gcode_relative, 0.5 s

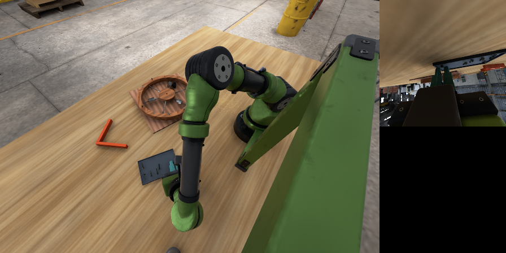R 167 351 26, 63 -42 -65, 56 83 0, 9. Camera 23 444 534, 34 -44 -83, -79 -61 0

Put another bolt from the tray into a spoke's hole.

G91 G1 X3.0 Y3.2 Z-1.6 A0.3 B0.2 C-10.0 S9.3
